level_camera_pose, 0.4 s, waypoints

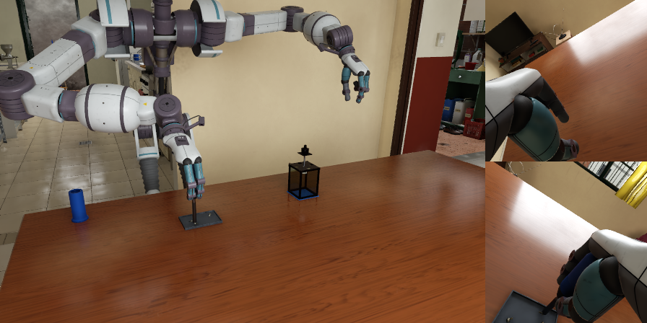R -140 415 934, 9 99 -13, 36 -16 -92, 17, tips 21 37 153, 33 75 154, 8 74 155. L 435 228 1421, 0 100 0, -55 0 84, 19, tips 21 -31 153, 23 -85 155, 8 -54 93. Base. Camera 522, 0 33 94, 100 0 0
R465604483509599487536484408017t500500500i500500500m500500500 L609557605500600500445500584019t500500500i500500500m500500500 B500500500

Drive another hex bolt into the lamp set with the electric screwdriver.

R465604483509599487536484408003t504521493i497485494m500494498 L609557605500600500445500584018m500500499
